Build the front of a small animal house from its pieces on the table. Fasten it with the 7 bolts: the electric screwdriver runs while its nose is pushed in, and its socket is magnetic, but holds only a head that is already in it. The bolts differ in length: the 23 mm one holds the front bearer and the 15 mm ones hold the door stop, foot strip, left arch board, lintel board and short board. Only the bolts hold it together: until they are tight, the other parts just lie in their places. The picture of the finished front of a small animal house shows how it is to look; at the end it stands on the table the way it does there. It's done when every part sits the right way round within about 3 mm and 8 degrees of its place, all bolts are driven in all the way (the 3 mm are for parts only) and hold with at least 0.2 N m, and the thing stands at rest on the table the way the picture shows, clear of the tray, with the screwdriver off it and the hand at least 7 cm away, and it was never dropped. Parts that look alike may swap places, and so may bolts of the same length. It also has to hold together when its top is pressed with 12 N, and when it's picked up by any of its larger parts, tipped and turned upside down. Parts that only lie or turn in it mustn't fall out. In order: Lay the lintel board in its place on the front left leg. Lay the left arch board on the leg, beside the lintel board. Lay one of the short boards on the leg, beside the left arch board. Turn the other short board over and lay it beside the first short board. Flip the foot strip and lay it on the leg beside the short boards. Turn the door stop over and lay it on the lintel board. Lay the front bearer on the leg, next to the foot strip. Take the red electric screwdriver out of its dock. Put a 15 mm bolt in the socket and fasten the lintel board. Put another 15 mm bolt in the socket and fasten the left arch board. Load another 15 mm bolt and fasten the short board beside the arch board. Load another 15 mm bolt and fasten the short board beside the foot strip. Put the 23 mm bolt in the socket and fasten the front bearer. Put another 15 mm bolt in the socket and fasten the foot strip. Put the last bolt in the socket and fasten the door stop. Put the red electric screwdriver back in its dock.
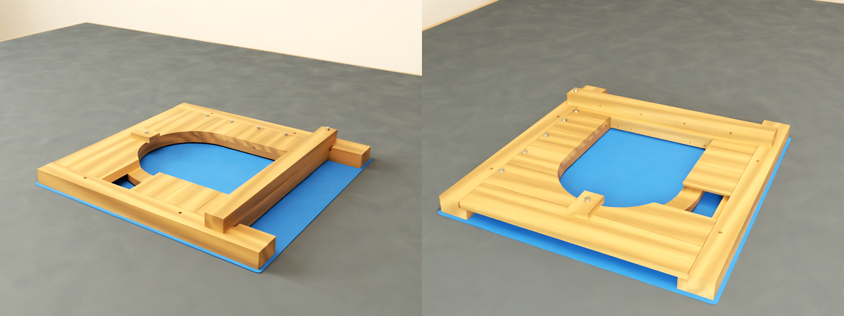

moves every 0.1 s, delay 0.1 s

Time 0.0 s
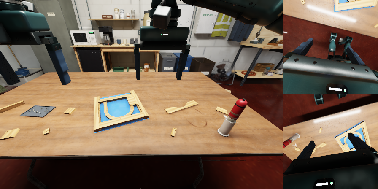C533 R515532319499600499400499499110e581501290 L443528302500600500600500501110e394488247 E499532

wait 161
E501500
E514503
E542510
E574518
E598523
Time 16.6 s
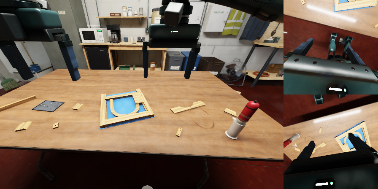C534 R525532318499600499400499509110e587500283 L451527307500600500600500491110e397488258 E505534

E603524
E588521
E556513
hold
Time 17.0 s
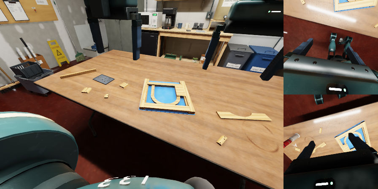C540 R561529302499600500412499548110e604498244 L489525322500600500588500452110e420485298 E529539

hold
hold
hold
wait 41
E490502
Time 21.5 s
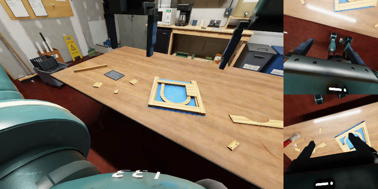C540 R565529298499600500415499553110e605498239 L495525322500600500585500447110e424485303 E532540

E464505
E432509
E406512
E397513
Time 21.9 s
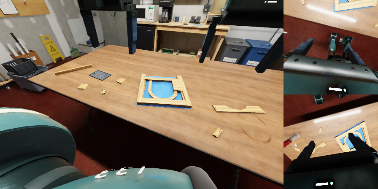C542 R551528308499600500407499537110e601497256 L478524320500600500593500462110e412484288 E522541

E410511
E441507
hold
hold
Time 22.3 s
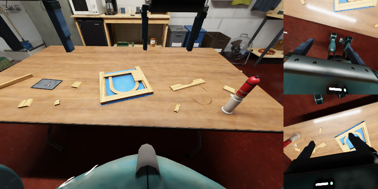C544 R519527321499600499400499502110e583496289 L446523306500600500600500497110e395483253 E501544

hold
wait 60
L499500500
L496499500500498500500
L493499499501497500500
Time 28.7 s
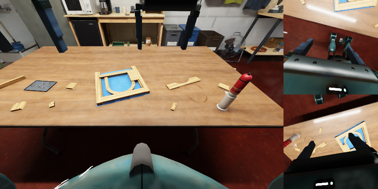C544 R517527321499600499400499500110e582496291 L444523304500600500600500499110e394483251 E500544

L490498499502496499500e495501491
L486498499501494499500
L483497498501493498500e493503486
L481498497502492498500
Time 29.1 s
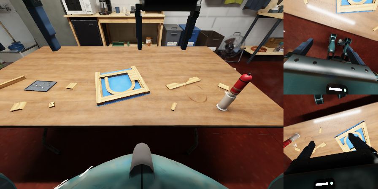C544 R517527321499600499400499500110e582496291 L440522304501600502600499506110e392484248 E500544

L479497496503491498500e490506482
L476498495502490497500e490506480
L474499494502489496500e489509479
L473501493502489496500e488512479
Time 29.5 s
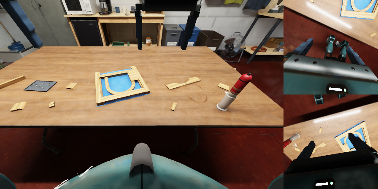C544 R517527321499600499400499500110e582496291 L430521302504600505598495519110e388487240 E500544

L472503492502488495500e487515479
L472505491502488494500e487517479
L473507491501489493500e487519480
L475510491500489492500e487522482
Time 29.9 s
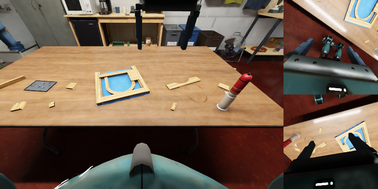C544 R517527321499600499400499500110e582496291 L418522299511599510592486536110e382494230 E500544

L478513492500490492500e486525484
L480515492500491491500e487527486
L484517494499492490500e487529488
L488519496499493490500
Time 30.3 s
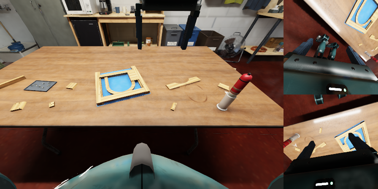C544 R517527321499600499400499500110e582496291 L408527295523596513583474550110e376505223 E500544

L492521498498495490500e489531497
L497522500498496490500e491530500
L503522502497498491500e492530505
L508521504497500491500e492529511
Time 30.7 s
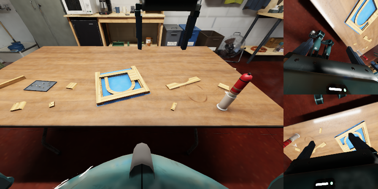C544 R517527321499600499400499500110e582496291 L405536294537592514573462557110e371519221 E500544

L511520506497501492500e494528515
L516519508497503494500e496525519
L520518510496504495500
L522515513495503496500e498518528
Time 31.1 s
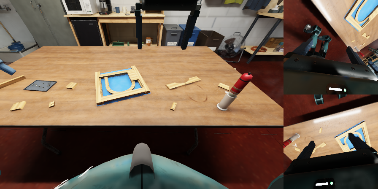C544 R517526321499600499400499500110e582496291 L410545297548587509569456558110e368530227 E500544

L523515516494500497500e500514529
L524515518493497499500e502509530
Re500502500 L525514519493496501500e504504531
L526512518493496503500e505498530
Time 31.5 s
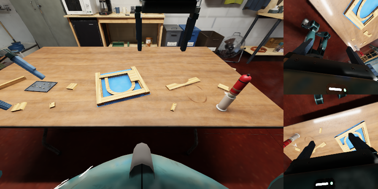C544 R517529321499600499400499500110e582497291 L420554303552586501567459561110e368540240 E500544

Re498504498 L528507520493496505500e507492536
L529507520494496507500e509486535
L526508517494495509500e510485532
Re499501500 L521505513496496509500e510482526
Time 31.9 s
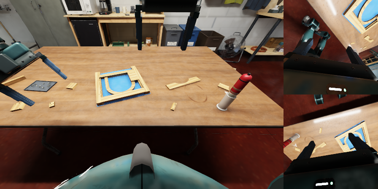C544 R517528321500600499400500500110e582496291 L430557311547588495566469568110e371537253 E500544

L515506510497496510500e510483520
L512504510498495511500e510481518
L510503510499494511500e510479516
L507503508500494511500e510479512
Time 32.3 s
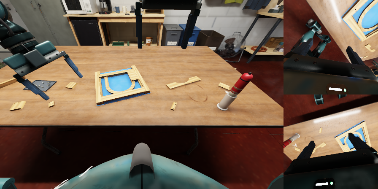C544 R517527321499600499400499500110e582496291 L438559316533594493565483574110e376528263 E500544

L504502508500494510500e510480510
L502501508501494510500e510481508
L500500507501495510500e509481506
L498499505501495509500e508482504
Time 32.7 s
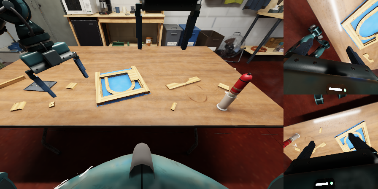C544 R517527321499600499400499500110e582496291 L440560319518598495560493580110e380519268 E500544

L497499505502495508500
L497499504502495507500e506487501
L497499504502496506500
L497498504501497505500e505489500
